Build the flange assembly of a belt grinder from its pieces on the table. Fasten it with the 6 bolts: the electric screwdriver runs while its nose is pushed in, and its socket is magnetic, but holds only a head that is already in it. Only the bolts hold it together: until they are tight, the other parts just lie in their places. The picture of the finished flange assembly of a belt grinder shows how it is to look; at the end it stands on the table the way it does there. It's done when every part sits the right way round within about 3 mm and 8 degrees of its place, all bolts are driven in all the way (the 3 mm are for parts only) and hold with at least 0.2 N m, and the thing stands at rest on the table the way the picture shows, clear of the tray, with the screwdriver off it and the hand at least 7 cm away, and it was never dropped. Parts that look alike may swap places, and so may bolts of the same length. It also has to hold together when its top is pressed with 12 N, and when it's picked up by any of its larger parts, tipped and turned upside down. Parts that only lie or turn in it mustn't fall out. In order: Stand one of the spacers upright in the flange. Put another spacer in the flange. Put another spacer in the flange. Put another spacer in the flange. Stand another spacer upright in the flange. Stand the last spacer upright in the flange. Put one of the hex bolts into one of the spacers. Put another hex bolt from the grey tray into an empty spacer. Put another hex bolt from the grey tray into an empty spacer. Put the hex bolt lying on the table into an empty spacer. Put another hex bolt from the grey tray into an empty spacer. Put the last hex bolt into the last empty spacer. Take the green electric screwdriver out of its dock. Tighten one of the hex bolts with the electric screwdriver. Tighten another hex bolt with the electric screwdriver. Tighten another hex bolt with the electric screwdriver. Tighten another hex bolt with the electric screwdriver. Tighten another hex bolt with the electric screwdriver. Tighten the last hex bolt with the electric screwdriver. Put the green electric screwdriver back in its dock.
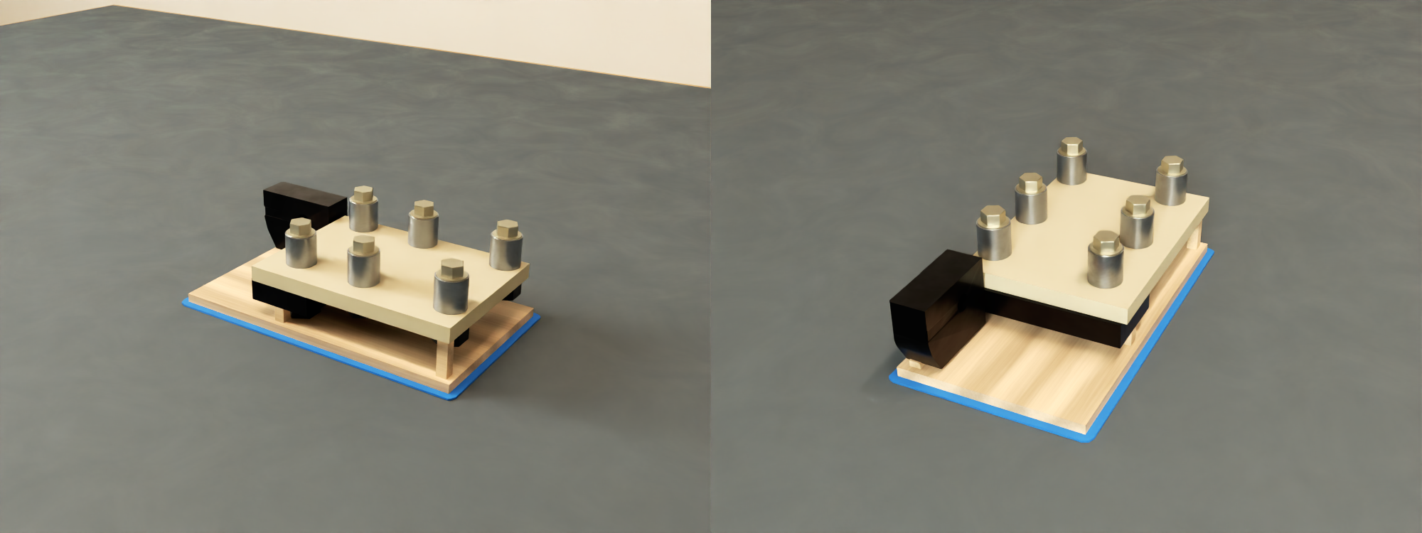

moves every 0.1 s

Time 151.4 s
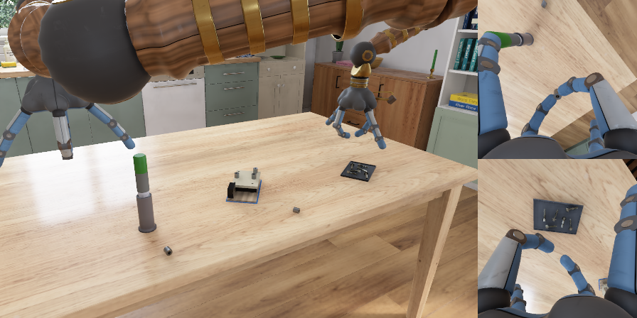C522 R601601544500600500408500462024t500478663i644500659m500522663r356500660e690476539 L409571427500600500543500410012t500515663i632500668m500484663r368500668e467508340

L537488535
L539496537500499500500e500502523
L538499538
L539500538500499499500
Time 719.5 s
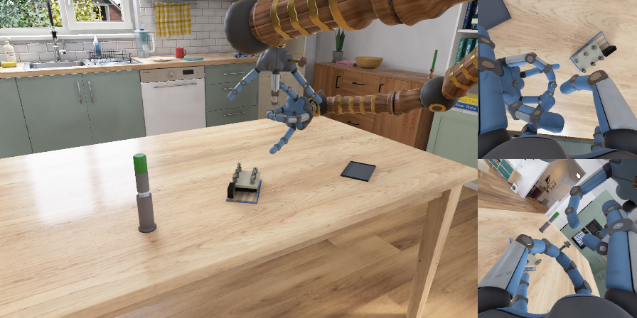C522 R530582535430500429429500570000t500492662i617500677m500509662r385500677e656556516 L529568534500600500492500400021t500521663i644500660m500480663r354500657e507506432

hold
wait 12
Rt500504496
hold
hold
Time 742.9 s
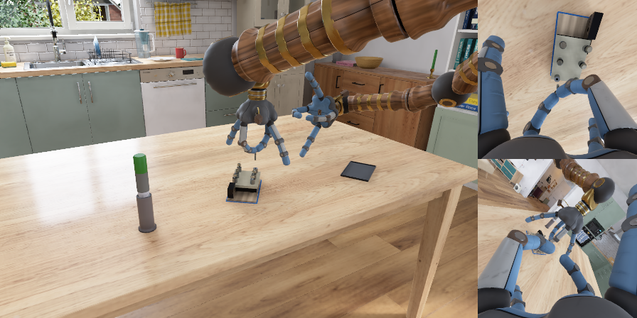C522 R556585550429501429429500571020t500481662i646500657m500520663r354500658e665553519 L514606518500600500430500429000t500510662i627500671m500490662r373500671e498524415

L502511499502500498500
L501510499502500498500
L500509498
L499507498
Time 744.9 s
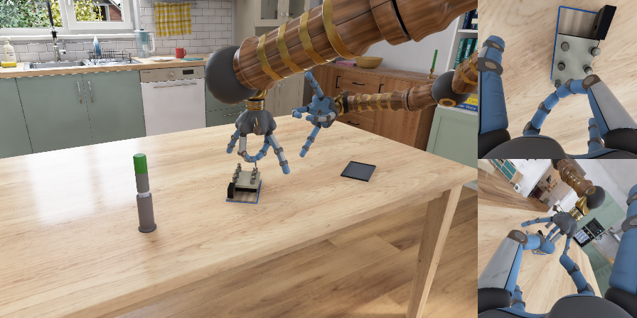C522 R556585550429501429429500571020t500481662i646500657m500520663r354500658e665553519 L514613518503600502430503429000t500510662i627500671m500490662r373500671e498527414

L502499498
L501499499
hold
L500499500
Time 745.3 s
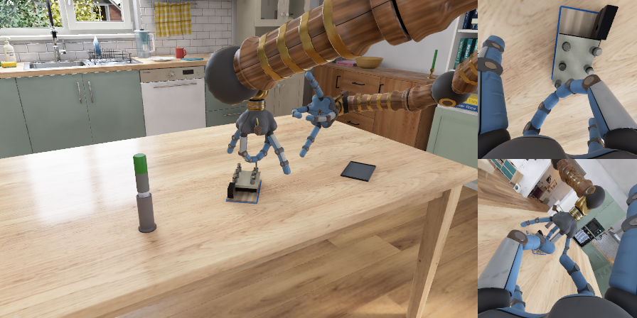C522 R556585550429501429429500571020t500481662i646500657m500520663r354500658e665553519 L515613518503600502430503429000t500510662i627500671m500490662r373500671e499527414

hold
L499500499
hold
hold
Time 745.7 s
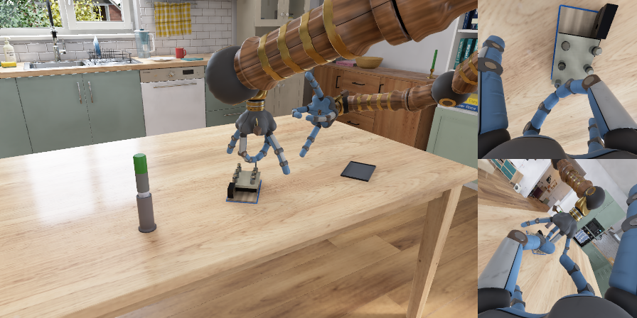C522 R556585550429501429429500571020t500481662i646500657m500520663r354500658e665553519 L514614519503600502430503429000t500510662i627500671m500490662r373500671e499527414

L501499497
hold
L501500499
hold
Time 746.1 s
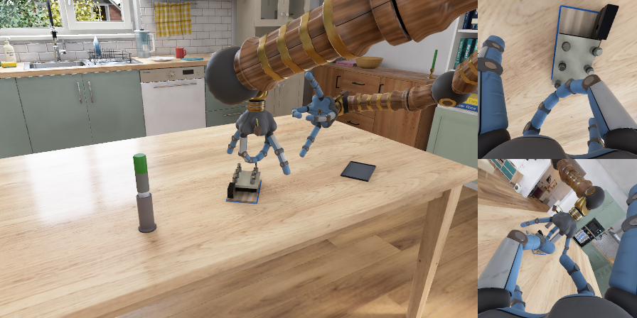C522 R556585550429501429429500571020t500481662i646500657m500520663r354500658e665553519 L515614518503600502430503429000t500510662i627500671m500490662r373500671e499527414

hold
L500499499
hold
hold
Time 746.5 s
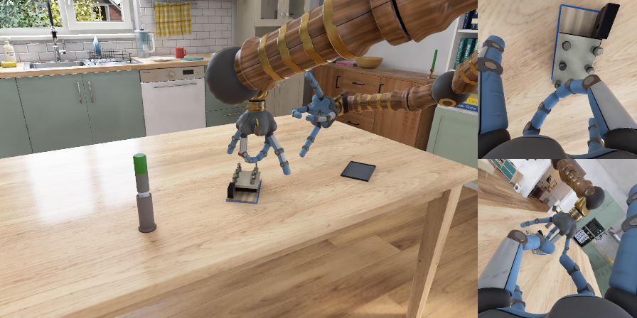C522 R556585550429501429429500571020t500481662i646500657m500520663r354500658e665553519 L515614519503600502430503429000t500510662i627500671m500490662r373500671e499527414

hold
hold
Lm499503498
hold
hold
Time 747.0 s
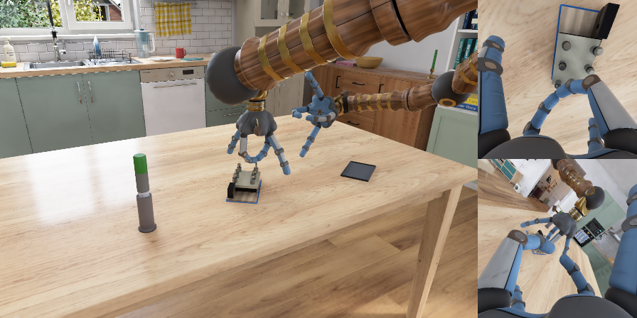C522 R556585550429501429429500571020t500481662i646500657m500520663r354500658e665553519 L515614519503600502430503429000t500510662i627500671m500490662r373500671e499527414

Lm500503498
L500500498
L500501498
L500503499
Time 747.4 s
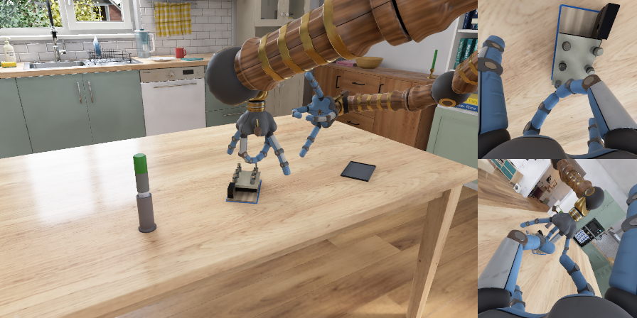C522 R556585550429501429429500571020t500481662i646500657m500520663r354500658e665553519 L515614518503600502430503429000t500510662i627500671m500490662r373500671e499528414

L500503499
L499503498
L499503498
L499503499
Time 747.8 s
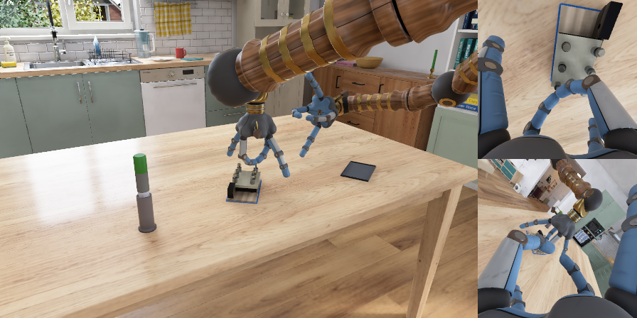C522 R556585550429501429429500571020t500481662i646500657m500520663r354500658e665553519 L515616518503600502430503429000t500510662i627500671m500491662r373500671e500528414

L500502499
L500501499
hold
hold
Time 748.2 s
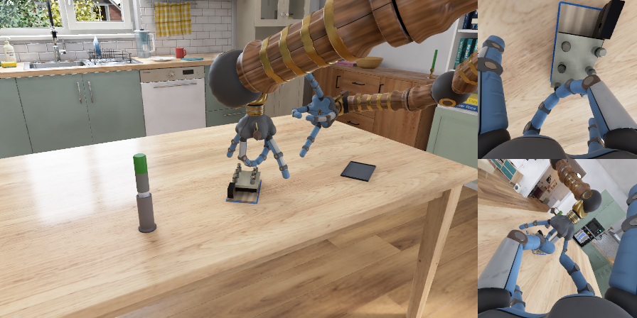C522 R556585550429501429429500571020t500481662i646500657m500520663r354500658e665553519 L514617519503600502430503429000t500510662i627500671m500491662r373500671e500529415

hold
hold
hold
hold
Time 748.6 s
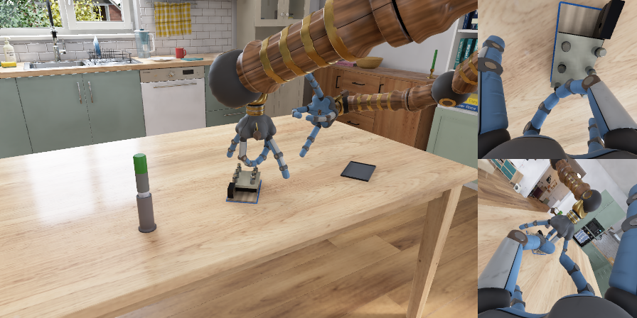C522 R556585550429501429429500571020t500481662i646500657m500520663r354500658e665553519 L514617519503600502430503429000t500510662i627500671m500491662r373500671e500529414

hold
hold
L500500498
L500501498
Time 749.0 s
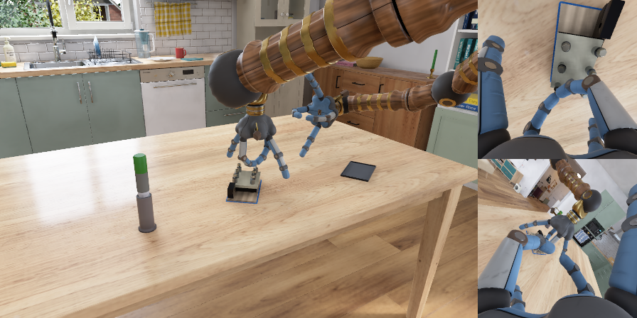C522 R556585550429501429429500571020t500481662i646500657m500520663r354500658e665553519 L514617519503600502430503429000t500510662i627500671m500491662r373500671e500529414

L500502498
L501502498
L501502498t500498499
Lt500499500m500501500
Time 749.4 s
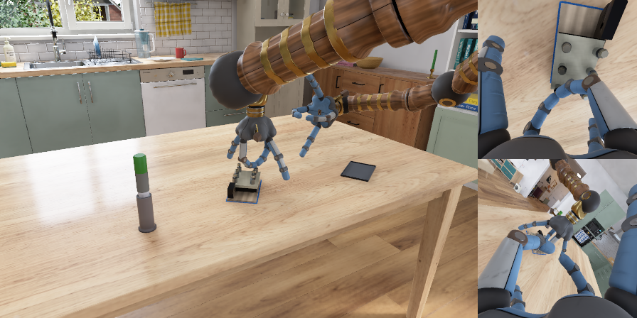C522 R556585550429501429429500571020t500481662i646500657m500520663r354500658e665553519 L515619518503600502430503429000t500510662i627500671m500491662r373500671e500530414

Lt500501500m500499500
Lt500502500m500498500
Lt500503500m500498500
Lt500503500m500497500
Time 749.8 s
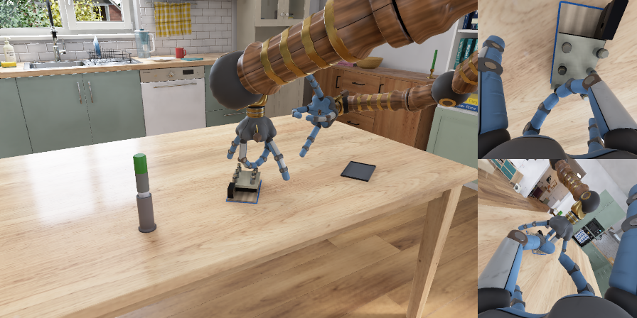C522 R556585550429501429429500571020t500481662i646500657m500520663r354500658e665553519 L515619518503600502430503429003t500512662i627500671m500489662r373500671e500530414

Lt500506500i503500498m500494500r497500498
Lt500507500i511500493m500491500r489500493
Lt500506501i514500490m500492501r486500490
Li514500490r487500490
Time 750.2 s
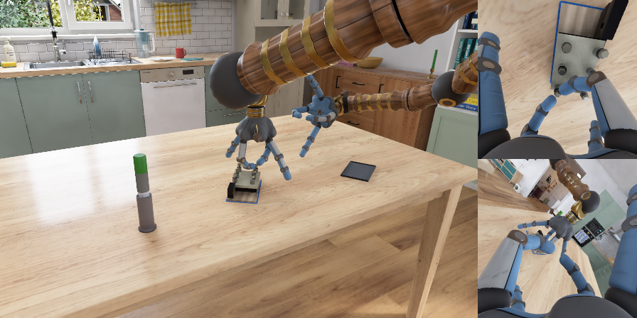C522 R556585550429501429429500571020t500481662i646500657m500520663r354500658e665553519 L515619518503600502430503429018t500519662i636500666m500482662r363500665e500530414

Li509500493
Lt500501500i506500495r497500497
hold
hold
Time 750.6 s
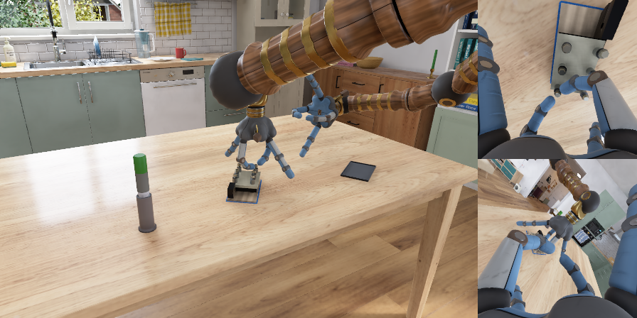C522 R556585550429501429429500571020t500481662i646500657m500520663r354500658e665553519 L515619518503600502430503429021t500520663i645500659m499480663r363500665e500530414

Li502500498r495500496
Lr494500495
hold
Lr495500496
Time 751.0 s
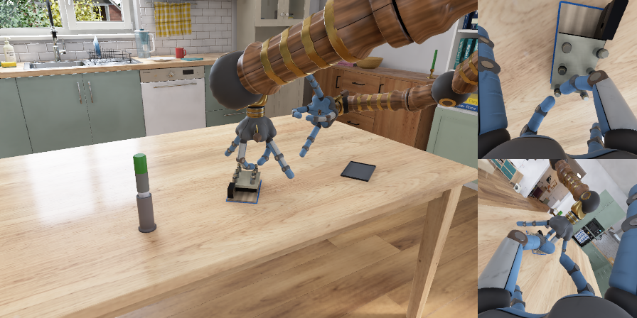C522 R556585550429501429429500571020t500481662i646500657m500520663r354500658e665553519 L515619518503600502430503429021t500521663i644500659m499480663r361500664e500530414

Lr495500496
hold
Lr495500496
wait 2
Lr498500498
hold
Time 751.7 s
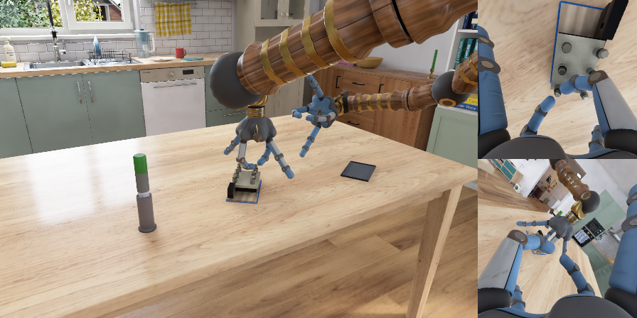C522 R556585550429501429429500571020t500481662i646500657m500520663r354500658e665553519 L515619518503600502430503429021t500521663i644500659m499480663r356500660e500530414

hold
hold
Lr497500497
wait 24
L500496499
L500489499
L497482497e495491501
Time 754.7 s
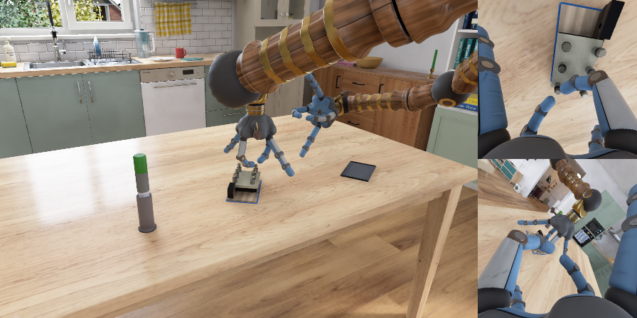C522 R556585550429501429429500571020t500481662i646500657m500520663r354500658e665553519 L515616519503600502430504429022t500521663i644500659m499480663r356500660e500529414

L494479493500498500500
L487479486500496500500
L479482477499494500500
L471483471499492500500e480495476
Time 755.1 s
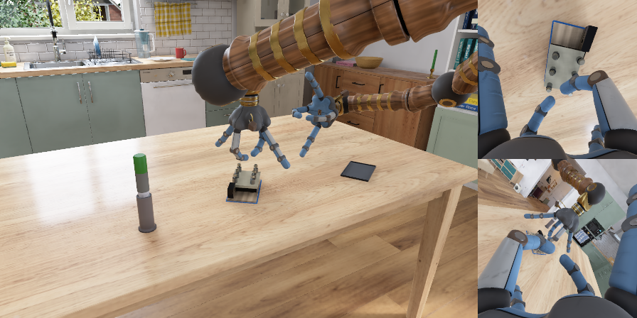C522 R556585550429501429429500571020t500481662i646500657m500520663r354500658e665553519 L507608511502600502435503424022t500521663i644500659m499479663r356500660e493526408

L468481469499490500500
L466480468499490500500
L466480467499490500500e481495472
L466481467499490500500
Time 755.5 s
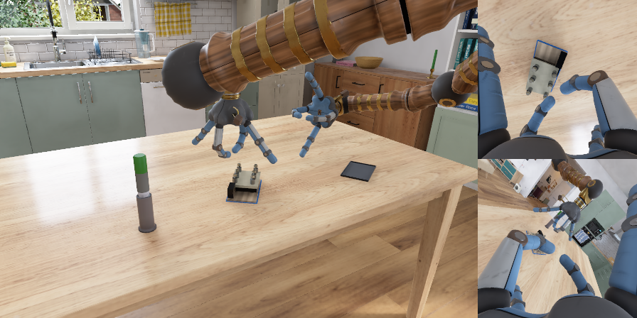C522 R556585550429501429429500571020t500481662i646500657m500520663r354500658e665553519 L493599498501600502448502415022t500521663i644500659m499479663r356500660e483524394

L467481467499490500500
L468481466499490499500e485493472
L468481467499490500500
L467481467499490500500
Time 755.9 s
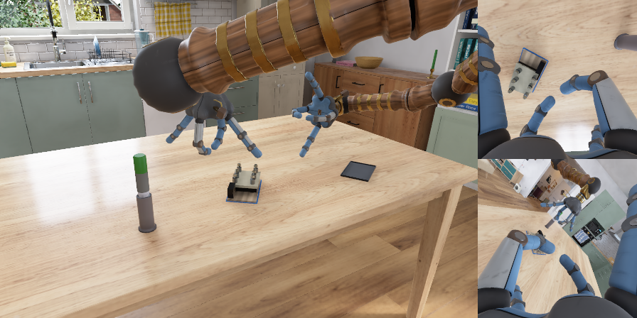C522 R556585550429501429429500571020t500481662i646500657m500520663r354500658e665553519 L479591484501600502461502408022t500521663i644500659m500479663r356500660e476522379

L467481467499490500500
L466481467499490500500e490491475
L465482466499490500500
L465482467499490500500
